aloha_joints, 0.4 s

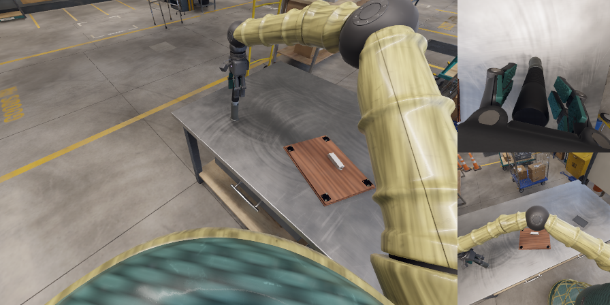R joints 112 -1 51 58 -48 -72 -75, 908 129 177, -1 1 -100, 87 49 0, 70. Torso joints 577. Camera 126 15 661, 63 12 -77, 19 -98 0
[1.951, -0.026, 0.883, 1.016, -0.841, -1.248, -1.308, 0.63, 0.577]

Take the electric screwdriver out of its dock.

[1.952, -0.025, 0.883, 1.017, -0.840, -1.248, -1.308, 0.00, 0.577]
